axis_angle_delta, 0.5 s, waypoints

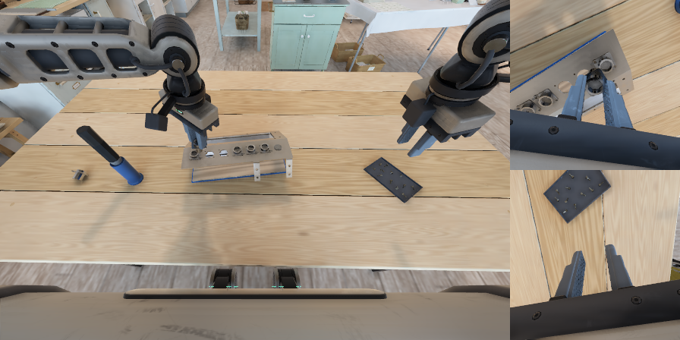R 370 -334 213, 3 -21 -98, -99 -13 0, 28. L 420 143 176, 8 13 -99, 57 81 16, 23. Base. Head 0 55. Camera 112 0 487, 57 0 -82, 0 -100 0

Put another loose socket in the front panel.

right position: 0.0 0.0 0.0; rotation: 0.91 0.41 0.07 0.7
left position: 1.0 -1.5 -2.1; rotation: 0.07 -0.01 -1.00 2.5; gripper: 0.0
base: 0.0 0.0 0.0
head: -0.2 -0.4
